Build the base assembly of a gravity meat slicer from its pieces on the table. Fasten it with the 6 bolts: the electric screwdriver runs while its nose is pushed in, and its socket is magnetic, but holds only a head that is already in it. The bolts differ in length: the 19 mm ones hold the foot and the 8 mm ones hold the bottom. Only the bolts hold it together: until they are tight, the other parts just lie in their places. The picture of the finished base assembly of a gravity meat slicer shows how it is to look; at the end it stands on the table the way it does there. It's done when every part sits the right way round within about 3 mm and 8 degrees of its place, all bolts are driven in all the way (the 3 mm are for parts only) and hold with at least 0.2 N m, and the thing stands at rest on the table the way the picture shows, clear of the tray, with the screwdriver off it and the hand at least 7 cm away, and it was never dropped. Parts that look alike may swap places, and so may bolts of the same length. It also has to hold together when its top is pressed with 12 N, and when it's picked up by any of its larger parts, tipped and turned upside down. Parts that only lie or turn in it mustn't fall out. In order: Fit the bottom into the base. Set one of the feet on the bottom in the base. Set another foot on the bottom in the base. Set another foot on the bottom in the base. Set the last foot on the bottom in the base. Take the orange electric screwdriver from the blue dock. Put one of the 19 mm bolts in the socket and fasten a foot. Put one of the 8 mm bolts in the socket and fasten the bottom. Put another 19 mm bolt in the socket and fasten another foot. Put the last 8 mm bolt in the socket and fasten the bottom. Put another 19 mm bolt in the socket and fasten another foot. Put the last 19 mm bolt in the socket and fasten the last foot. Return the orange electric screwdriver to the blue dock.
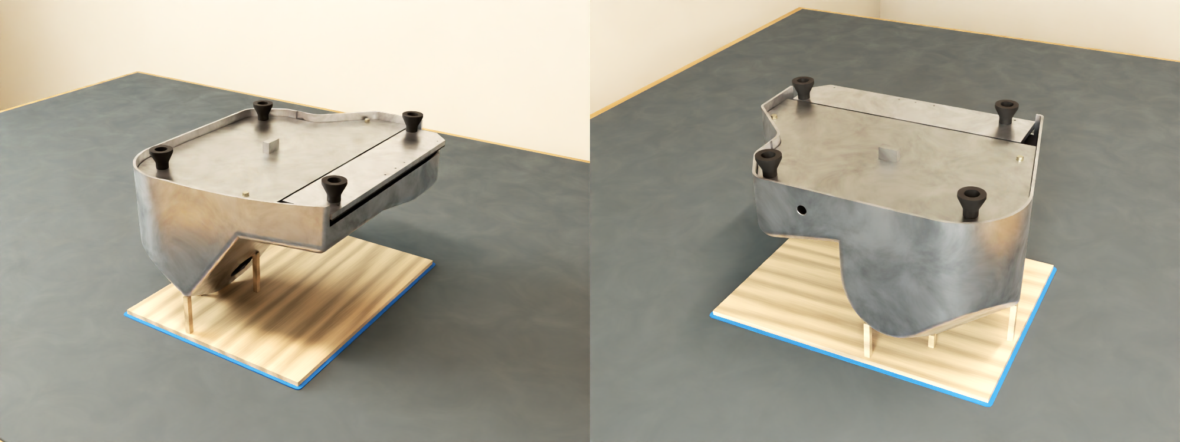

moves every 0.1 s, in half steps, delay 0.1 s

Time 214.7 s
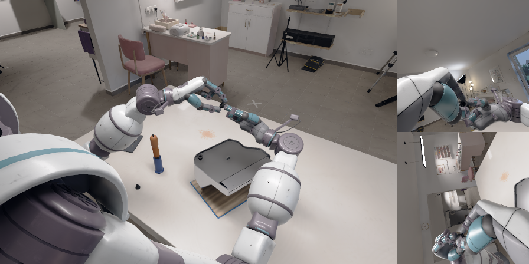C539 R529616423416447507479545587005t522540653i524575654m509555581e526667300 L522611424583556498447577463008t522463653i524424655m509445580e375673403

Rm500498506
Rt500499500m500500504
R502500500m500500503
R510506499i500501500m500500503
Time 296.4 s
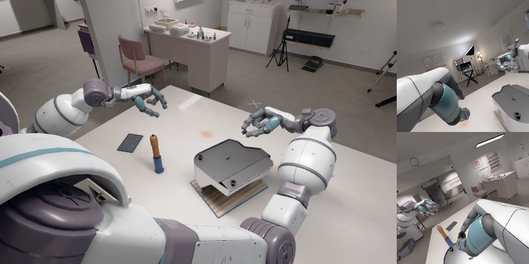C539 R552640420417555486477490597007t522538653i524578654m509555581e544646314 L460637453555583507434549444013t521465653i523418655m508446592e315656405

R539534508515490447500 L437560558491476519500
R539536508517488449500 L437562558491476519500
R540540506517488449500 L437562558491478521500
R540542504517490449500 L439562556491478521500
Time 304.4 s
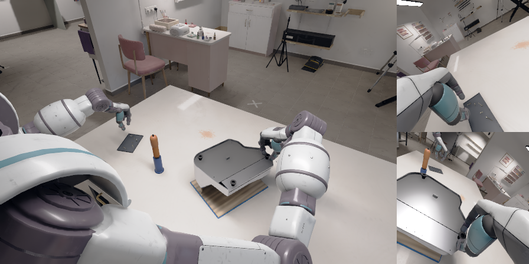C539 R577676424501600502450499587010t522537653i524579654m509555581e549644303 L403689498500600500473500404013t521465653i523418655m508446592e306651402

Rt500497500i500502500
Rt500498500
Rt500498500m500500502
Rt500498500i499502500m500499507
Ri499502500m500500507
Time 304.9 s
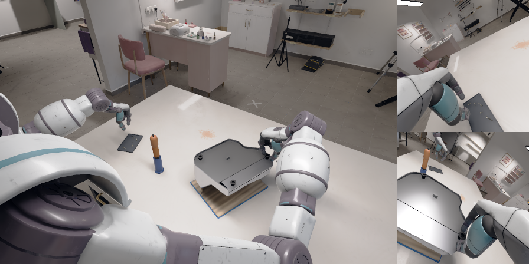C539 R577676424501600502450499587013t521534653i524581654m509555582e549644303 L403689498500600500473500404013t521465653i523418655m508446592e306651402

Rt500498500i499502500m500500507
Rm499500505
R500496500m499500503
R500488500m500500503
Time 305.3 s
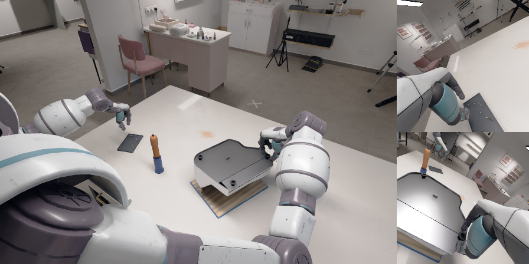C539 R577675424501600502450499587016t521533653i523584654m509554591e549644303 L403689498500600500473500404013t521465653i523418655m508446592e306651402

R500478500
R500470500
R500456500
R500444500
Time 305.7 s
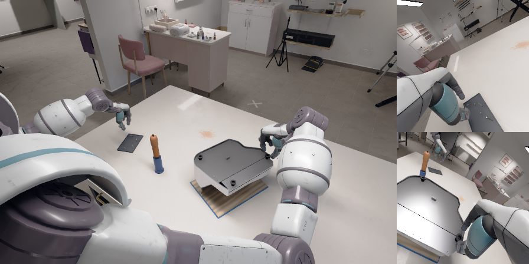C539 R577670424501600502450499587016t521532653i523584654m509554593e550643303 L403689498500600500473500404013t521465653i523418655m508446592e306651402

R502440500
R502446498
R500460500
R500474500
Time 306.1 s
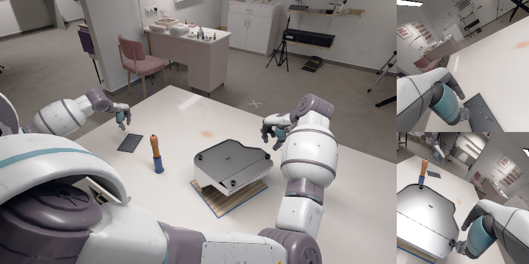C539 R577658424501600502450499587016t521532653i523584654m509554593e553639305 L403689498500600500473500404013t521465653i523418655m508446592e306651402

R500488502
hold
hold
hold
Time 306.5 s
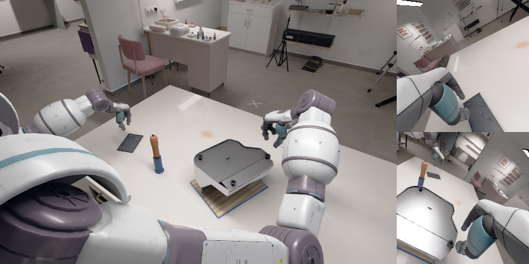C539 R577656424501600502450499587016t521532653i523584654m509554593e553638305 L403689498500600500473500404013t521465653i523418655m508446592e306651402

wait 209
R500500498
R500502492t500501500
R501506484500502500500t501505499i501496499m500500497
R504510472500504502500i501495499m500499496
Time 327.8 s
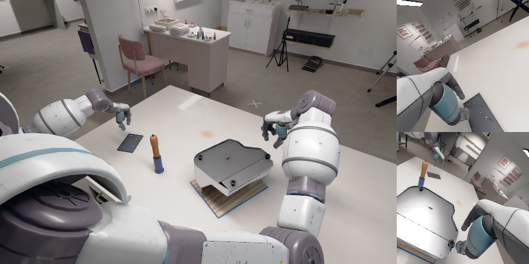C539 R577656423501600502450499587016t521533653i523584654m509554593e553638305 L403689498500600500473500404013t521465653i523418655m508446592e306651402

R506514460500506502500m500499496
R507522443502510500500t500502500i500498500m500500496
R508528429502512500500m500500496
R509532417500512502500t500502500i500499500m500500496
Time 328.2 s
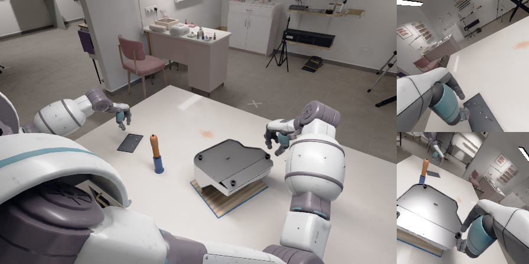C539 R578660413501600503456498590008t522537652i524579654m509554587e553641295 L403689498500600500473500404013t521465653i523418655m508446592e306651402

R510534409500514502500t499496501i499504501m499501506
R510538405500516502500
R510538403500514502500
R510536405500514502500m500500502
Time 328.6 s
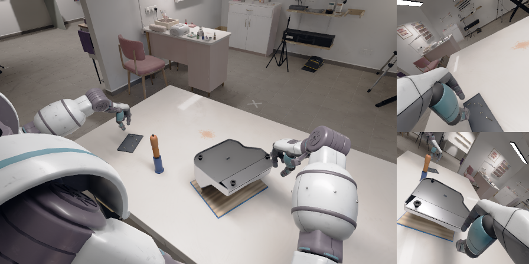C539 R580667393500600503466497594013t521535653i523582655m508554592e551645273 L403689498500600500473500404013t521465653i523418655m508446592e306651402

R512536405500516502500
R512538405500518502500
R512536407500520500500
R512536407500522500500
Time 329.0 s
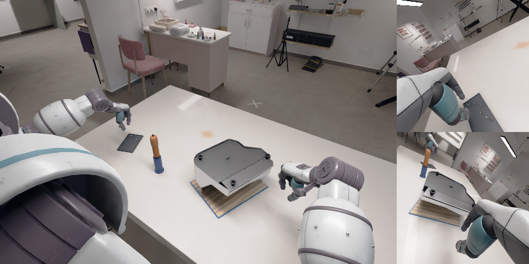C539 R583675373500600504478496597014t521534653i523583655m508554593e546645250 L403689498500600500473500404013t521465653i523418655m508446592e306651402

R514536405498524502500
R512538405498524502500
R512538407498526500500e447500419
R510538407498528500500
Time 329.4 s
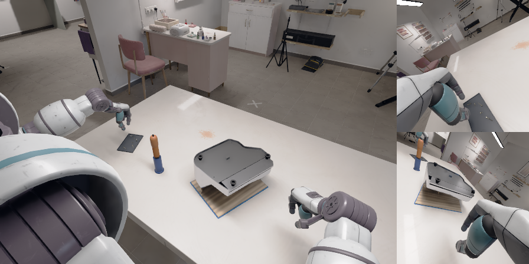C539 R585683352500600504495496600014t521534653i523583655m508554593e538643230 L403689498500600500473500404013t521465653i523418655m508446592e306651402

R510538407498530500500
R512538407498530500500
R512538407496530500500
R510538407496530500500e429514452
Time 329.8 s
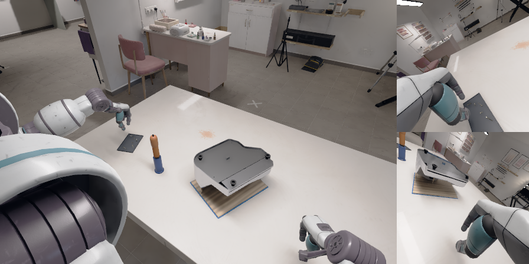C539 R588690335500600504515497599014t521534653i523583655m508554593e524644214 L403689498500600500473500404013t521465653i523418655m508446592e306651402

R510538409496530500500
R511542415496528500500
R509544425498524498500
R508544439498520498500
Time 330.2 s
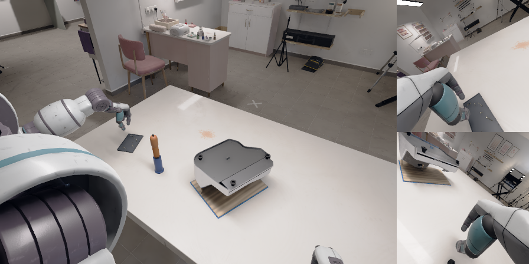C539 R591699313500600502538498592014t521534653i523583655m508554593e509647205 L403689498500600500473500404013t521465653i523418655m508446592e306651402

R507540453498516500500
R506536468498510500500
R503532480498506500500
R502524492
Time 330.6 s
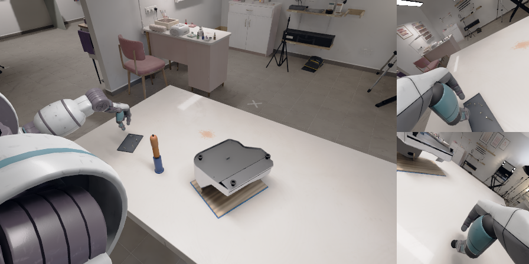C539 R592708304500600501548499588014t521534653i523583655m508554593e500649202 L403689498500600500473500404013t521465653i523418655m508446592e306651402

R500516498
R500510500
hold
hold
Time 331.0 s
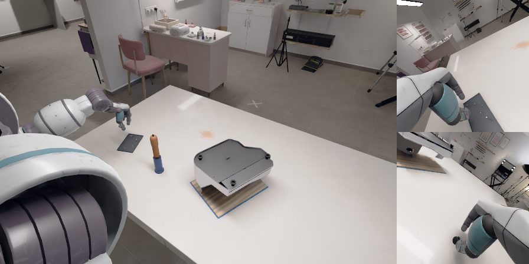C539 R592711303500600501548499588014t521534653i523583655m508554593e499650202 L403689498500600500473500404013t521465653i523418655m508446592e306651402

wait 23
R500504500500502500500
R500510500
R500520498
R500524498
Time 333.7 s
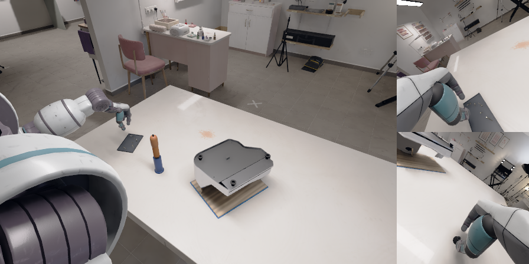C539 R592712303500600501549499587014t521534653i523583655m508554593e499651203 L403689498500600500473500404013t521465653i523418655m508446592e306651402

R500522500500502500500
R502514500
hold
hold
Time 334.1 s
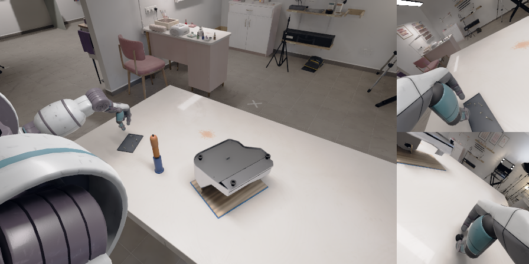C539 R592716303500600501550500587014t521534653i523583655m508554593e498652204 L403689498500600500473500404013t521465653i523418655m508446592e306651402

Rt500502500i500499500
Rt500505500i500495500
hold
Rt500504500i501495500
Rt500504500i501495500
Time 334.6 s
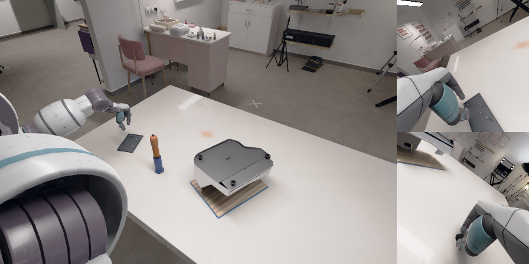C539 R592716303500600500550499587008t521538653i523579655m508554593e498652204 L403689498500600500473500404013t521465653i523418655m508446592e306651402

Rt500504500i501495500
Rt500504500i500495500
Rt500504500i500495500
Rt500499500i500499500
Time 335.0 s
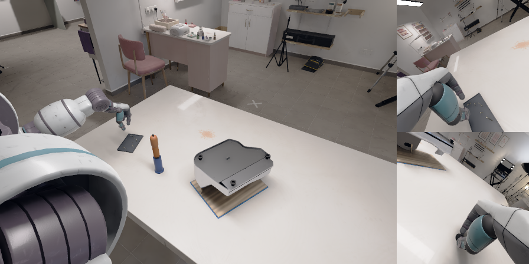C539 R592716303500600500550499587001t521542653i524573655m508554593e498652204 L403689498500600500473500404013t521465653i523418655m508446592e306651402

Rt500503499i500497499m500500499
R500502500t501506498i501495498m500499496
hold
Rt501507498i501495498m500500496
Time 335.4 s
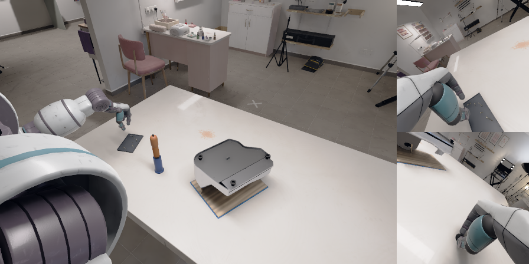C539 R592716303500600500550499587000t521543653i524572655m508554590e498652204 L403689498500600500473500404013t521465653i523418655m508446592e306651402

Rm500500496
Rm500500496
Rt501505499m500500496
Rm500500496
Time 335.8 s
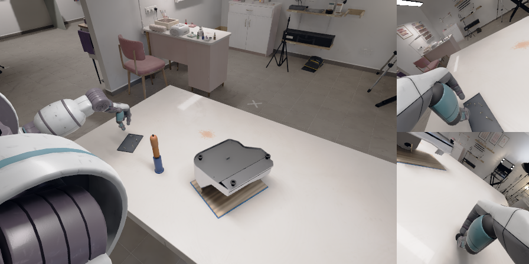C539 R592716303500600500550499587000t521543653i524572654m508554585e498652204 L403689498500600500473500404013t521465653i523418655m508446592e306651402

hold
Rm500501498
Rm500501498
hold
Rm500501499
hold
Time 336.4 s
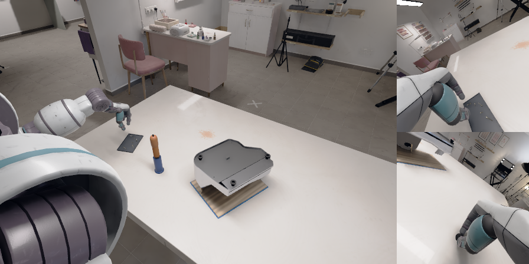C539 R592716303500600500550499587000t521543653i524572654m508555581e498652204 L403689498500600500473500404013t521465653i523418655m508446592e306651402

hold
hold
hold
Rt501506499
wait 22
Ri500495499
hold
hold
hold
hold
hold
hold
hold
hold
hold
hold
hold
hold
hold
hold
hold
hold
hold
hold
hold
R500500500 L502500498498500500500t500502500i499498500
R500494500 L508496494498500498500t500505500i499495500
R500488500 L515490489496500494500
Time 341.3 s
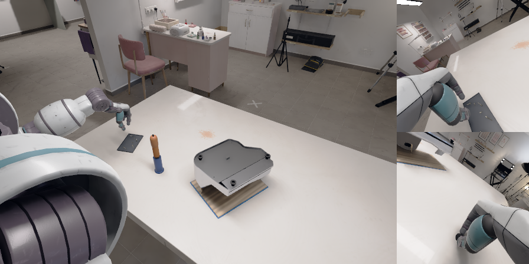C539 R592716303500600500550500587000t521543653i524572655m508555581e498652203 L404689497500600499473499404014t521466653i523417655m508446592e306651402

R498480502500500502500 L521484481496500492500
R495472508500502506500 L528480474493500490500
R489464517501504512500 L536478470491500487500
R482458525501506520500 L542474467489500485500
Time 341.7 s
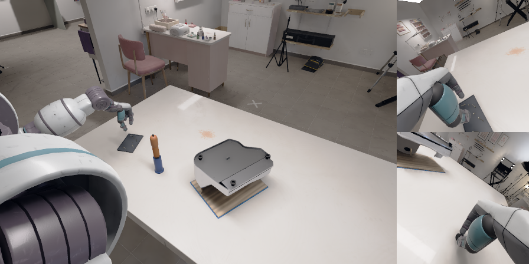C539 R591711304497600501551501586000t521544653i524572655m508555581e499651203 L409686493507600496473498404020t521470653i523414655m508446592e307652401

R474452536502508528500 L546468461489500485500
R469448546502510536500 L549464455489500483500
R463448556503512544500 L553464453487500481500
R456450563503512548500e551504539 L555464451485500479500
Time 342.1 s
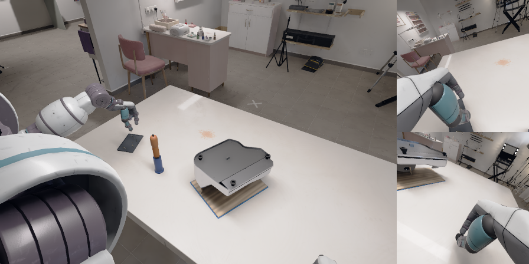C539 R584701312476597503555511583000t521544653i524572655m508556581e506650205 L420679483519597488472493404020t521470653i523414655m508446592e311655401

R452452567501514550500 L557464450485500479500
R450454569499516550500 L555466453485502479500
R450452571499516546500 L555460453487502479500
R448456571497514544500 L555462451487502479500
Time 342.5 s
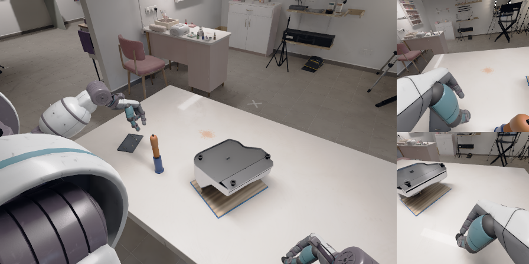C539 R572690327444583508557531576000t521544653i524572655m508556581e516650214 L433670472534591478471488405020t521470653i523414655m508446592e317661399

R446458573495514544500 L557464448487502479500
R448458573495516542500 L555464451487504479500
R446458571495516542500 L555462453485504477500
R444458572495516542500e511526555 L555462453485504477500
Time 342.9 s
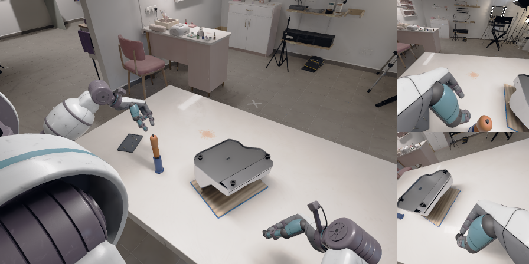C539 R560680343422562513552551568000t521544653i524572655m508556581e523653224 L446662461547583468466484407020t521470653i523414655m508446592e324666397

R444460572492514541500 L557464450487506479500
R444462572492514541500 L557464450487506479500
R444460572494516540500 L557464452487506477500
R442460572494516540500 L557466450487508477500
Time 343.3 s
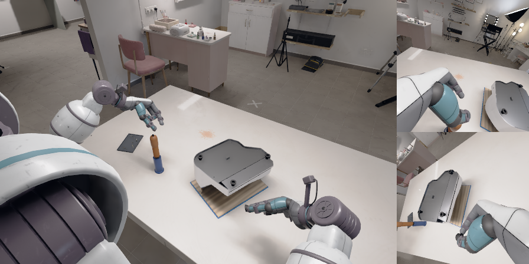C539 R547670358409536520541569560000t521544653i524572655m508556581e526658236 L459653450558570459460480410020t521470653i523414655m508446592e333671395

R440460572492514541500e483536557 L557464450487508479500
R440462570492514541500 L559464450485508479500
R440462570494516540500 L559466452485508479500
R438462570492516541500 L557470452487506481500
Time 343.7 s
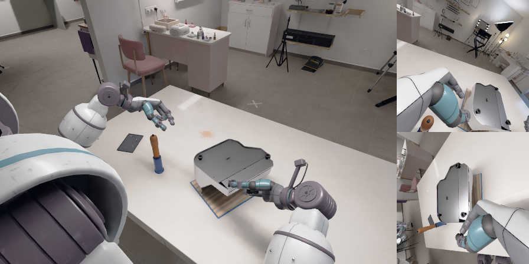C539 R534660374405509529524582552000t521544653i524572655m508556581e523665248 L472645439565556448452478415020t521470653i523414655m508446592e343675392

R436462570492518539500 L555472453489506481500
R436466572490520539500 L553476455491506483500
R436468572488520539500e453538549 L548484459491506487500e547518475
R436470572488520537500 L542488463491504489500
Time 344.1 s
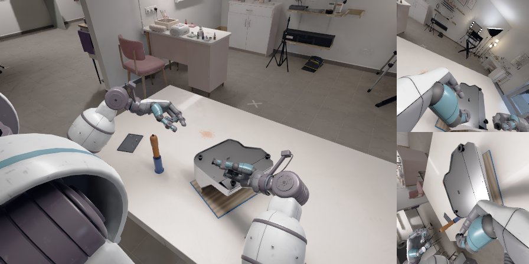C539 R522652388409487540507589545000t521544653i524572655m508556581e516672258 L482639430568544442446478419020t521470653i523414655m508446592e354679388

R442478566488522533500 L536496470494502492500
R447480557488520529500 L528498472496502494500
R457484547490516525500 L523500477498502496500
R464486536491512519500 L517502485
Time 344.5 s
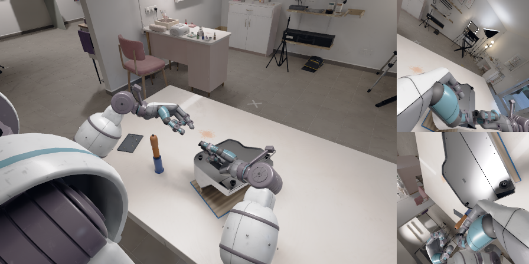C539 R508645405423469556489593536000t521544653i524572655m508556581e506679267 L491637422569537438442478422020t521470653i523414655m508446592e361682384

R476492526493510512500 L513504491500500498500
R485494517497506508500 L510504493
R492500506 L504504496
hold
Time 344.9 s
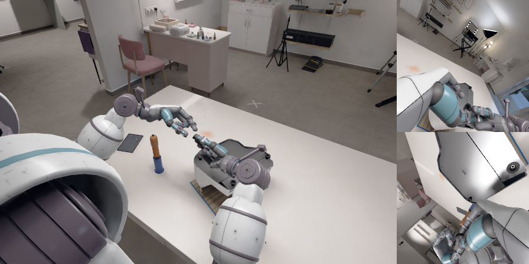C539 R504644410429465561483593533000t521544653i524572655m508556581e502681270 L494638420570536438441478422020t521470653i523414655m508446592e363683382

hold
R500500500
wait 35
L502500498
L504502494
L505506492500498500500
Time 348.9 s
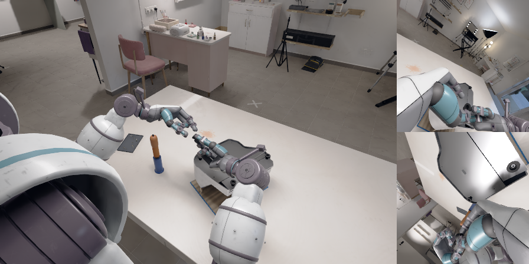C539 R504644410430465562483593533000t521544653i524572655m508556581e502681270 L494638420570536438441478422020t521470653i523414655m508446592e363683381

L511508487
L513508485502498500500
L513508485
L511508489
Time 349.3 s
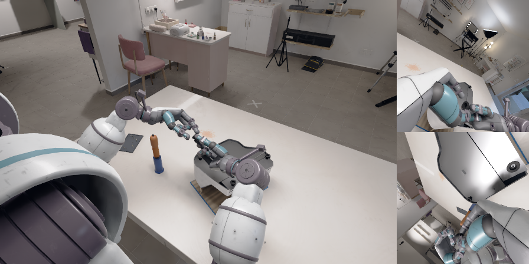C539 R504644410430465562483593533000t521544653i524572655m508556581e502681270 L496640417570536439442479421020t521470653i523414655m508446592e364684379

L508506494
L504502498
hold
L500500500
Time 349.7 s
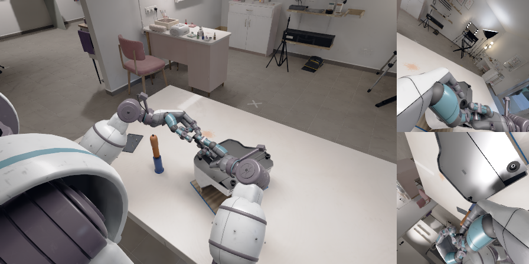C539 R504644410430465562483593533000t521544653i524572655m508556581e502681270 L498641416571536439443479421020t521470653i523414655m508446592e365684378

Lt500496500i500502500
Lt500493500i500505500
hold
Lt500495500i500505500
Lt500495500i501505500
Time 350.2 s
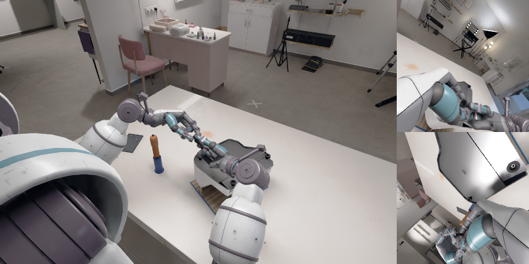C539 R504644410430465562483593533000t521544653i524572655m508556581e502681270 L498641416571536439443479421012t521464653i523418655m508446592e365684378

Lt500495500i501505500
Lt500500499i501506500
Lt500498499i500503499
Lt501494498i501506498m501500497
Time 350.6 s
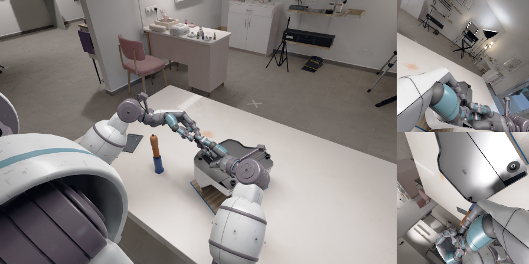C539 R504644410430465562483593533000t521544653i524572655m508556581e502681270 L498641416571536439443479421008t521462653i524422656m508446592e365684378

Lt501492498m501500496
hold
Li500505499m500500496
Lt501494499m500500496
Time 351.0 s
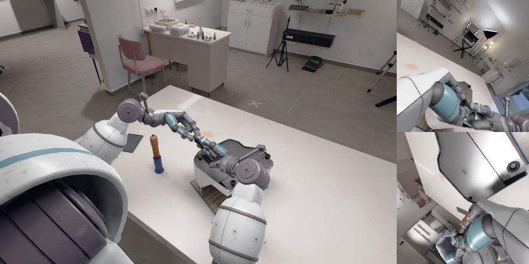C539 R504643410430465562483593533000t521544653i524572655m508556581e502681270 L498641416571536439443479421007t521461653i524422655m509446589e365684378

Lm500500496
Lm500500496
Lm500500496
hold
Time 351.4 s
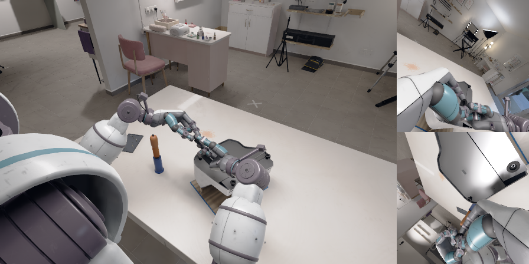C539 R504644410430465562483593533000t521544653i524572655m508556581e502681270 L498641416571536439443479421007t521461653i523422655m509445583e365684378

Lm500499498
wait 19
Lt500494499
hold
hold
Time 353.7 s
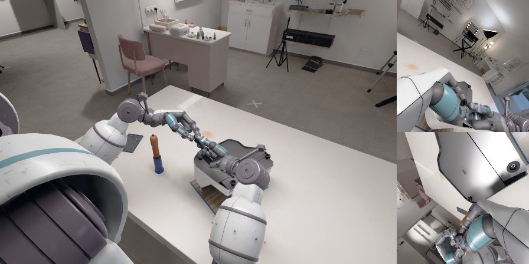C539 R504644410430465562483593533000t521544653i524572655m508556581e502681270 L498641416571536439443479421007t521461653i523422655m509445581e365684378

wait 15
Lt501494498
hold
hold
hold
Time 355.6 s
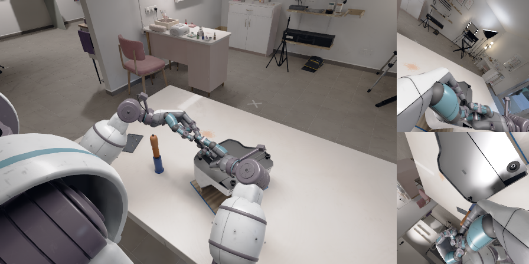C539 R504644410430465562483593533000t521544653i524572655m508556581e502681270 L498641416571536439443479421007t521461653i523422655m509445581e365684378

Lt501495499i501506498
hold
hold
Lt501494499
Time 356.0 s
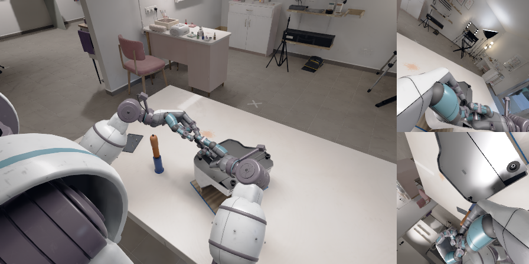C539 R504644410430465562483593533000t521544653i524572655m508556581e502681270 L498641416571536439443479421007t521461653i523422655m509445581e365684378

hold
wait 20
Rt501504499i501496499
Rt500501500i500499500
Rt500499500i500501500
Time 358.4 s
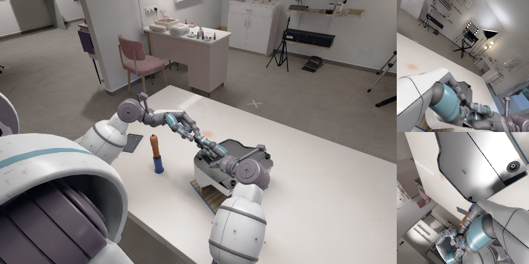C539 R504644410430465562483593533000t521544653i524572655m508556581e502681270 L498641416571536439443479421008t521462653i523422654m509445581e365684378

hold
Rt500499500i500501500
Rt500499500i500501500
Rt500497500i499503500
